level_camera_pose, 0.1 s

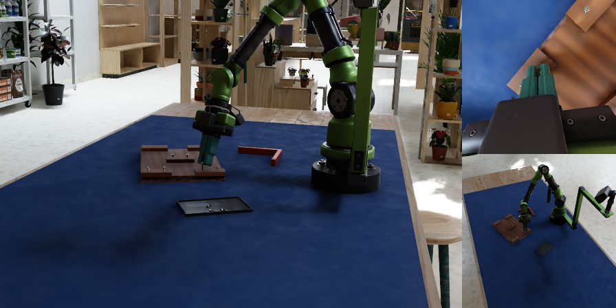R -55 385 1541, -20 92 -33, -85 0 53, 6. Camera 434, 1 23 97, 100 -2 0
R486596635480592467415500553006

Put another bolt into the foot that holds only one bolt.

R486598635480592467415500553000
